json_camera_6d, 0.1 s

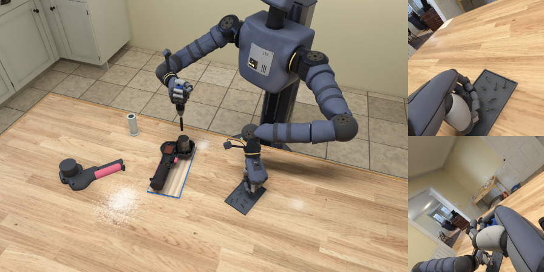R -34 -152 1156, 90 32 -31, -44 56 -70, 0, tips 36 65 102, 20 39 68, 5 37 69, -9 32 68, -21 29 65. L 164 208 1207, -17 77 62, -36 -63 69, 0, tips 18 -39 106, 20 -51 108, 7 -45 64, -10 -43 56, -22 -42 52. Base. Camera 1016, 0 -71 -70
{"right": {"position": [-0.034, -0.152, 1.156], "rotation": [0.050, -0.765, -0.643, -0.443, 0.560, -0.700], "gripper": 0.000, "thumb": [0.036, 0.065, 0.102], "index": [0.020, 0.039, 0.068], "middle": [0.005, 0.037, 0.069], "ring": [-0.009, 0.032, 0.068], "little": [-0.021, 0.029, 0.065]}, "left": {"position": [0.164, 0.208, 1.207], "rotation": [-0.919, 0.102, -0.382, -0.356, -0.631, 0.689], "gripper": 0.000, "thumb": [0.018, -0.039, 0.106], "index": [0.020, -0.051, 0.108], "middle": [0.007, -0.045, 0.064], "ring": [-0.010, -0.043, 0.056], "little": [-0.022, -0.042, 0.052]}, "base": [0.000, 0.000, 0.000]}

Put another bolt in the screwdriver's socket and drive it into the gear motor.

{"right": {"position": [-0.033, -0.152, 1.156], "rotation": [0.057, -0.762, -0.645, -0.442, 0.559, -0.701], "gripper": 0.000, "thumb": [0.034, 0.074, 0.096], "index": [0.020, 0.046, 0.053], "middle": [0.005, 0.044, 0.052], "ring": [-0.009, 0.040, 0.046], "little": [-0.022, 0.039, 0.049]}, "left": {"position": [0.164, 0.207, 1.207], "rotation": [-0.919, 0.102, -0.382, -0.356, -0.631, 0.689], "gripper": 0.000, "thumb": [0.020, -0.053, 0.098], "index": [0.022, -0.039, 0.099], "middle": [0.007, -0.045, 0.063], "ring": [-0.010, -0.043, 0.056], "little": [-0.022, -0.042, 0.052]}, "base": [0.000, 0.000, 0.000]}
